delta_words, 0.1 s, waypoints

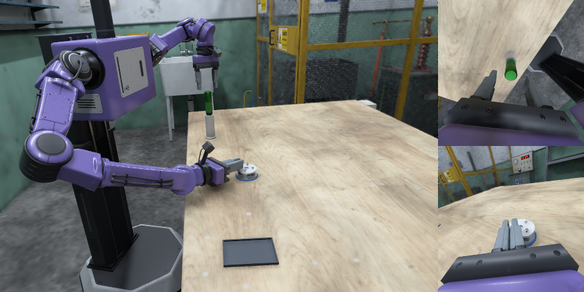R 39 424 866, 78 10 61, 62 0 -79, 6. L -60 242 1230, 0 100 0, -92 0 -39, 59. Camera 469, -2 38 92, 100 5 0

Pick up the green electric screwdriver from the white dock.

R right 0 tipaway 0 close 6 L down 3 open 2
